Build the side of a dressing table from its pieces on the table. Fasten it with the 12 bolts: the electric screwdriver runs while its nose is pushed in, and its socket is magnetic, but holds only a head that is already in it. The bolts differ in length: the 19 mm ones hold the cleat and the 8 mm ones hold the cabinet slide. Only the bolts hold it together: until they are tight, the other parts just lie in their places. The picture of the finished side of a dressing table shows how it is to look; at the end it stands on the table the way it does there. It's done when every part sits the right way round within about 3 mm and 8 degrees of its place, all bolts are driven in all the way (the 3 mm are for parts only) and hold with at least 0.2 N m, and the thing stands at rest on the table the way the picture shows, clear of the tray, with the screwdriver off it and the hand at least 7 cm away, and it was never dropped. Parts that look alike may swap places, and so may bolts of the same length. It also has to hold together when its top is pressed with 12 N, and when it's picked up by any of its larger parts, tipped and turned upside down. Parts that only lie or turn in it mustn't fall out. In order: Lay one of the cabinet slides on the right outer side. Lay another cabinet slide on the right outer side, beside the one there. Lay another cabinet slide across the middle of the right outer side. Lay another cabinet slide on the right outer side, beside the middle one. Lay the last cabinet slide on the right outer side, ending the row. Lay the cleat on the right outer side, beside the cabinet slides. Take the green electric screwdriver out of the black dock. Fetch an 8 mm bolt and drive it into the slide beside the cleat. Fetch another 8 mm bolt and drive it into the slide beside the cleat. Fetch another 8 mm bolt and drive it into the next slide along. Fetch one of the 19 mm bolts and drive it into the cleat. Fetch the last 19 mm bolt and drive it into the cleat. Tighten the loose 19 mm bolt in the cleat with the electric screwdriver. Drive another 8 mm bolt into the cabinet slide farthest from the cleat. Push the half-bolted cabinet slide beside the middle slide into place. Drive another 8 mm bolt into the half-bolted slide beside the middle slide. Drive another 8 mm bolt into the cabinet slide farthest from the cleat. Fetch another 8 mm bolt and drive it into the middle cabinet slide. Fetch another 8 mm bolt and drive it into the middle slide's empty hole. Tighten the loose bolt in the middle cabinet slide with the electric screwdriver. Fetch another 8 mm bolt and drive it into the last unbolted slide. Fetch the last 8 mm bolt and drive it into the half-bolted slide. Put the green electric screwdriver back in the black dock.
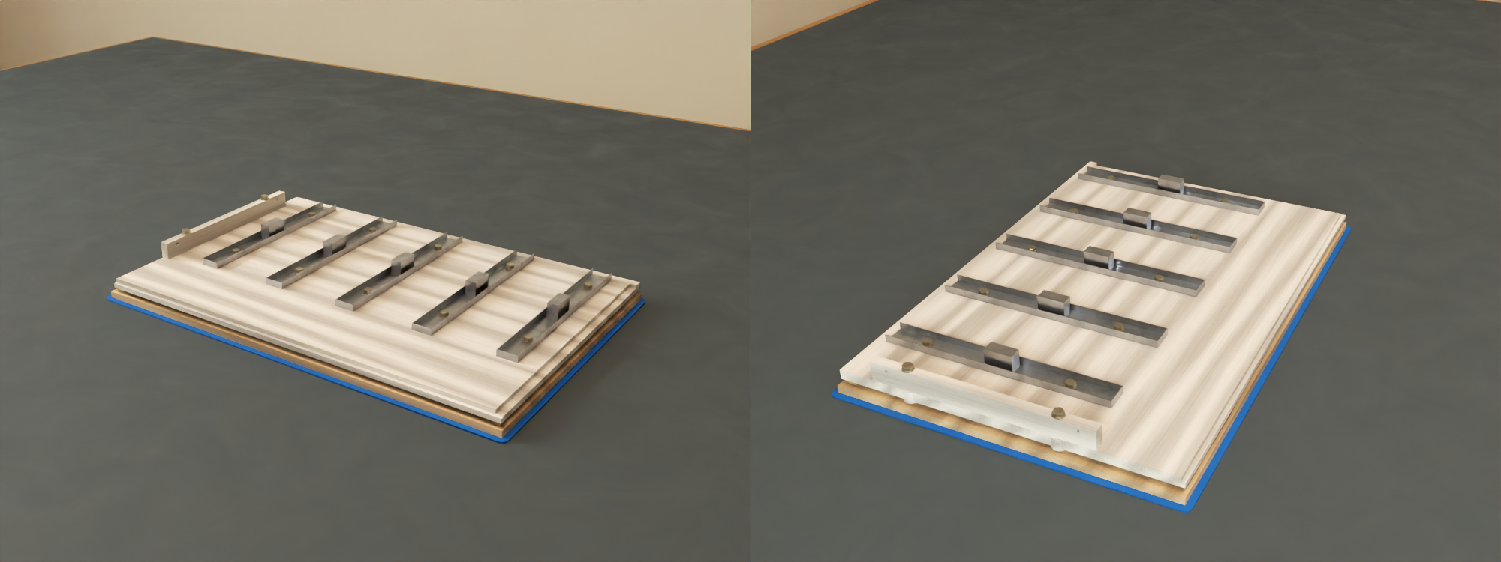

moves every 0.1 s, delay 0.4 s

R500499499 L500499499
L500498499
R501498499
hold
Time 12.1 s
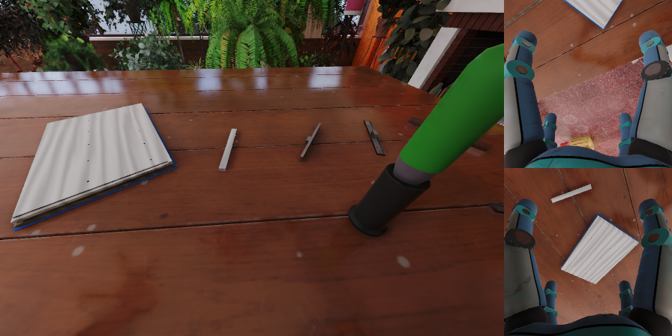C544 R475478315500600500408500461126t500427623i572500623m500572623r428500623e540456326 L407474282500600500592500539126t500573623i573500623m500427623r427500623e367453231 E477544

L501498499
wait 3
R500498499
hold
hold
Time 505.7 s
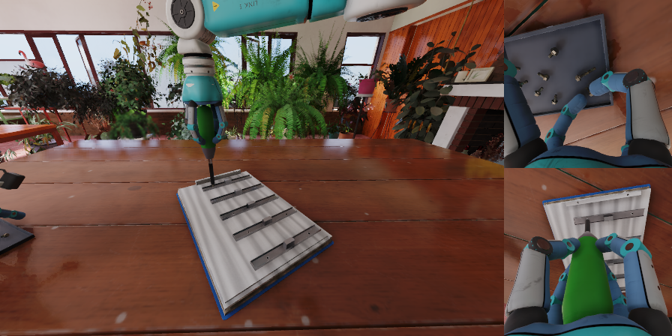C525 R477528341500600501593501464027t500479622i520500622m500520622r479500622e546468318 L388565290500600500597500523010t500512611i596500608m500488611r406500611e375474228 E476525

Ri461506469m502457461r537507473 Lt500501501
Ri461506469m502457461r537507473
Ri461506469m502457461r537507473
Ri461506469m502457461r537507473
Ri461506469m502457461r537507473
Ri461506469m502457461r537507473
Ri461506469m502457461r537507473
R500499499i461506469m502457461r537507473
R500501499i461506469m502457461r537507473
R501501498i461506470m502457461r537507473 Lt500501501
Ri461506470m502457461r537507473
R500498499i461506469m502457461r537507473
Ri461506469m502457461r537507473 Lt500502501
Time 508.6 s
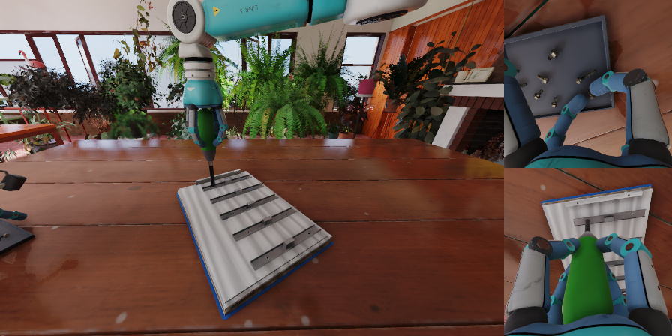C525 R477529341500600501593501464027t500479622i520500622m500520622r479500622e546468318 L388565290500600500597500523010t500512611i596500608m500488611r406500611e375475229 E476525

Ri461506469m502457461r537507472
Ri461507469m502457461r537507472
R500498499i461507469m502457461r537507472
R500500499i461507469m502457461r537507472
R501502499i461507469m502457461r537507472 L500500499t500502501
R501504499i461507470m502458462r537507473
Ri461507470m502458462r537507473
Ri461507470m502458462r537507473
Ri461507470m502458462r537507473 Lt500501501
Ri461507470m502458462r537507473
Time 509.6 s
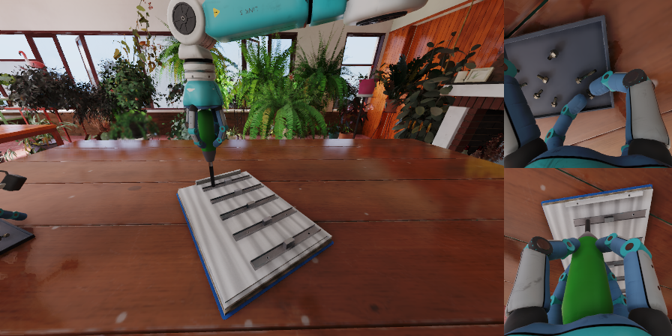C525 R477530341500600502593501464027t500479622i520500622m500520622r479500622e546469319 L388565290500600500597500523010t500512611i596500608m500488611r406500611e375475229 E476525

Ri461507469m502458462r537507473
R501503499i461507469m502458462r537507473
Ri461507470m502458463r537507473
Ri461507470m502458463r537507473 L500500499
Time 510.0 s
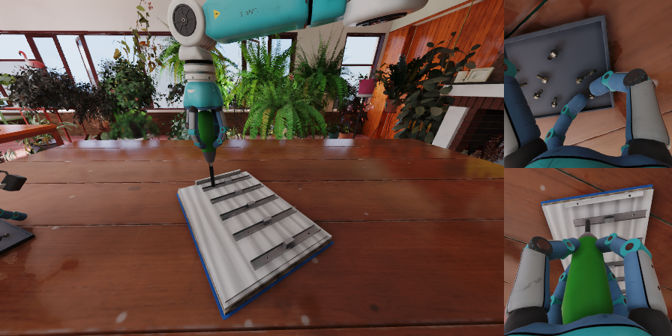C525 R477530341500600502593501464027t500479622i520500622m500520622r479500622e546469319 L388565290500600500597500523011t500512611i596500608m500488611r406500611e375475229 E476525

Ri461507469m502458462r537507473
Ri461507470m502458462r537507473
Ri461507469m502458462r537507473 L500501499
R500503499i461507470m502458463r537507473
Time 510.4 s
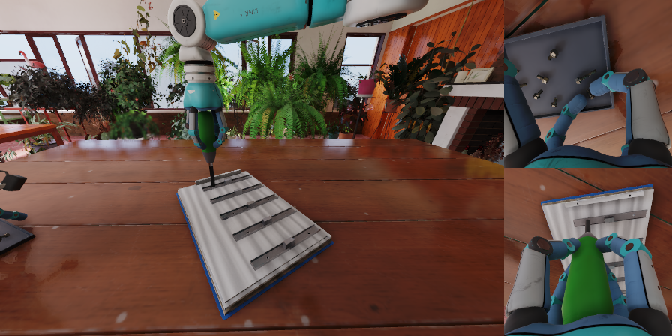C525 R477530341500600502593501464027t500479622i520500622m500520622r479500622e546469319 L388565290500600500597500523010t500512611i596500608m500488611r406500611e375475229 E476525

Ri461507470m502458463r537507473
Ri461507470m502458463r537507473
Ri461507470m502458463r537507473 Lm500499501e498505498
Ri461507470m502458463r537507473 Lt500499502m500502501r498500498
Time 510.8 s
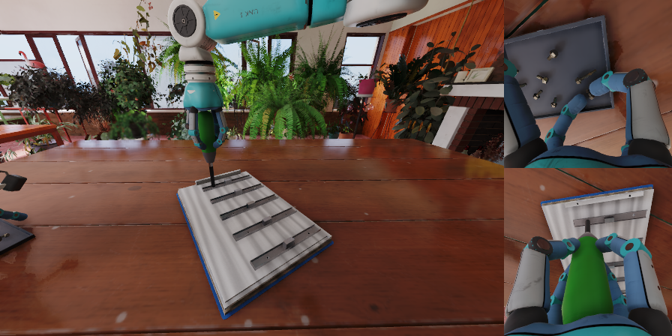C525 R477530341500600502593501464027t500479622i520500622m500520622r479500622e546469319 L388565290500600500597500523010t500512611i596500608m500488611r406500611e375475229 E476525

Ri461507470m502458463r537507473 Lt500496501m500504501
R501501500i461507469m502458462r537507473 L500500499t500496500m500504500
Ri461507470m502458463r537507473 Lt500495500m500505500
Ri461507469m502458462r537507473 Lt500495500m500505500
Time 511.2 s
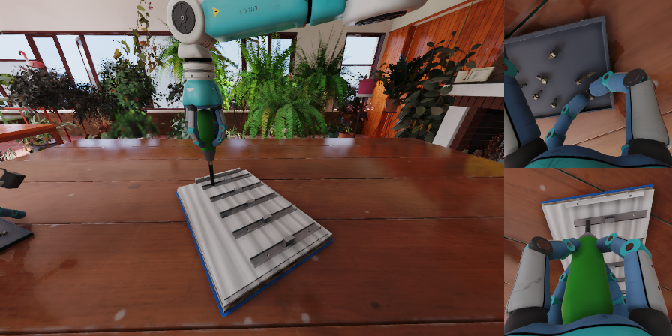C525 R477527345500600502593501463027t500479622i520500622m500520622r479500622e545466322 L388562295500600500598500522010t500512611i596500608m500488611r406500611e373472234 E476525

Ri461507469m502458462r537507473
R501503499i461507469m502458462r537507473 Lt500500499i499500501m500502498
Ri461507470m502458463r537507473 Lt500498497i497500503m500505495r500500499
Ri461507470m502458463r537507473 Li496500504m500505496r502500502
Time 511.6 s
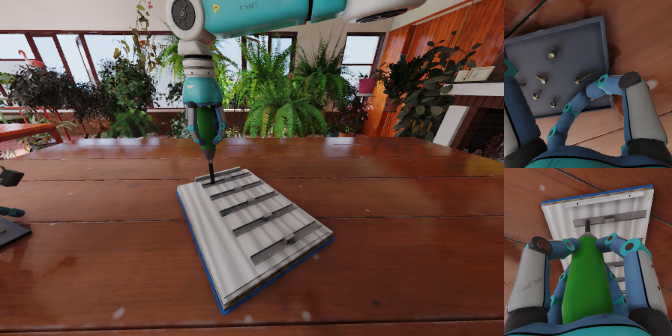C526 R472528343500600502593501464027t500479622i520500622m500520622r479500622e541468321 L384563292500600500597500523000t500506611i596500608m500494611r407500611e370474231 E476525

Ri461507470m502458463r537507473 Lt500497498i495500504r503500502e498506497
Ri461507469m502458462r537507473 Lt500496498i495500504m500506497r503500502
Ri461507470m502458462r537507473 L500497499i495500504m500507496
R501502500i461507469m502458462r537507473 L500493499t500495497i495500504m500508495r505500504
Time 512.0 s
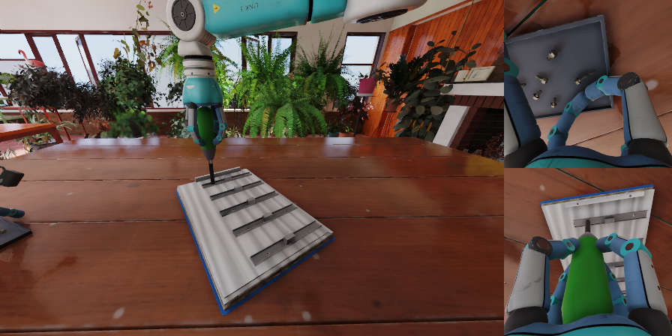C526 R472529343500600502593501464027t500479622i520500622m500520622r479500622e542468321 L384563292500600500597500523000t500506610i595500609m500494610r408500612e370474231 E476525

Ri461507470m502458463r537507473 L500488498t500494496i494500504m500508494r506500504
Ri461507470m502458463r537507473 L501484496i497500502m500509493r505500503
Ri461507469m502458462r537507473 L502484495t500493495i498500502m500510492r502500501
R501503499i461507469m502458462r537507473 L502485495i496500502r503500502
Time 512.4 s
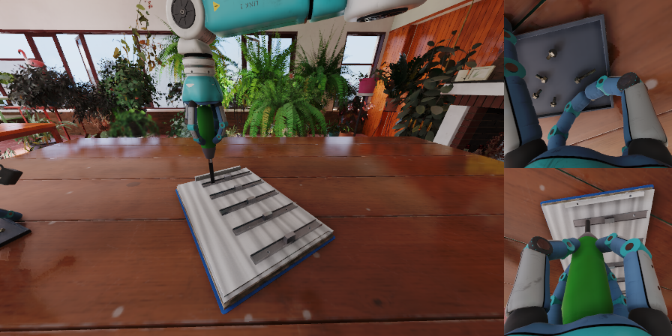C526 R473528343500600502593501464027t500479622i520500622m500520622r479500622e542468321 L384562292500600500597500523000t500506611i590500614m500494611r411500614e369475230 E476525

Ri461507469m502458462r537507473 L501489496i497500502r505500502
Ri461507470m502458463r537507473 Li499500500r504500502
Ri461507470m502458463r537507473 Lr503500501
Ri460507469m502458463r537507473 Lr504500502
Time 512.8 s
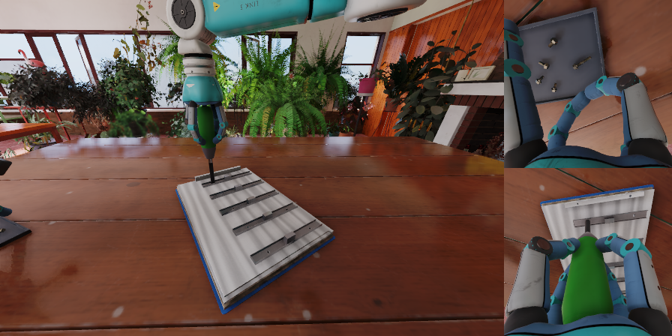C526 R473528343500600502593501464027t500479622i520500622m500520622r479500622e542468321 L384556290500600500597500523000t500505611i586500617m500494611r416500618e368471228 E476525

R501503499i460507470m502458463r537507473
Ri460507469m502458462r537507473
Ri460507470m502458463r537507473
Ri460507469m502458463r537507473
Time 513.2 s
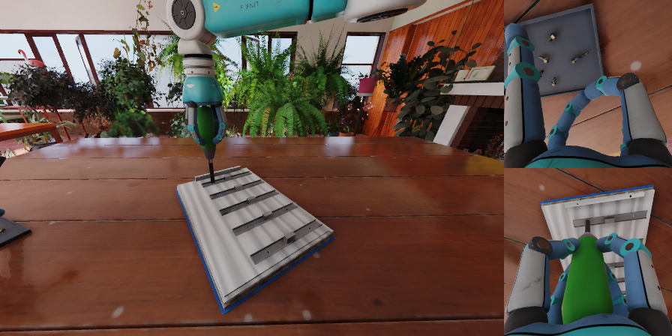C526 R473528343500600502594501465027t500479622i520500622m500520622r479500622e542468321 L384555290500600500597500523000t500505611i581500620m500494611r421500620e368470227 E476525

Ri460507470m502458463r537507473
Ri460507469m502458462r537507473
Ri460507469m502458462r537507473
Ri460507469m502458463r537507473
